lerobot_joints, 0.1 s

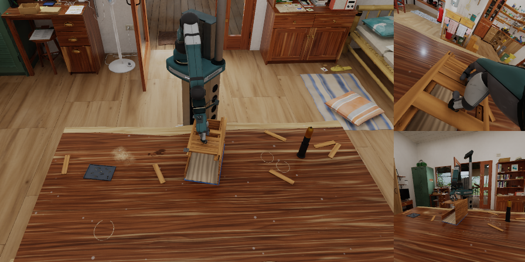R joints -49 38 99 2 27, 455 503 202, -13 26 -96, 88 47 1, 21, tips 16 21 107, 17 71 108, 6 43 68. Torso joints 666. Base. Camera 1319 1153 1282, -56 -46 -69, -65 76 1
{"j1.pos": -49.3, "j2.pos": 38.2, "j3.pos": 99.5, "j4.pos": 1.8, "j5.pos": 26.8, "grip.pos": 22, "thumb_x.pos": 16.3, "thumb_y.pos": 21.3, "thumb_z.pos": 106.7, "index_x.pos": 17.0, "index_y.pos": 71.3, "index_z.pos": 107.7, "middle_x.pos": 6.4, "middle_y.pos": 43.3, "middle_z.pos": 68.3, "t1.pos": 666.1, "forward.pos": 0.0, "left.pos": 0.0, "turn_left.pos": 0.0}

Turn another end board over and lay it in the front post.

{"j1.pos": -49.3, "j2.pos": 38.2, "j3.pos": 99.5, "j4.pos": 1.8, "j5.pos": 26.8, "grip.pos": 21, "thumb_x.pos": 16.6, "thumb_y.pos": 21.9, "thumb_z.pos": 106.3, "index_x.pos": 17.1, "index_y.pos": 71.9, "index_z.pos": 107.5, "middle_x.pos": 6.4, "middle_y.pos": 42.8, "middle_z.pos": 72.5, "t1.pos": 666.1, "forward.pos": 0.0, "left.pos": 0.0, "turn_left.pos": 0.0}
